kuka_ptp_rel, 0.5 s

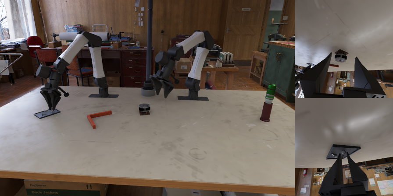R joints -46 4 130 16 63 -36, 340 -514 22, 64 -2 -77, 4 100 1, 17. L joints 50 -20 133 35 91 0, 236 97 82, 36 -39 -85, 76 65 2, 68. Camera 1361 104 476, -94 -8 -35, -8 100 0

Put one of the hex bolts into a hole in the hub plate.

R: PTP_REL {A1 0.22, A2 0.59, A3 0.76, A4 -1.87, A5 0.57, A6 1.16}
L: GRIP(68.5)
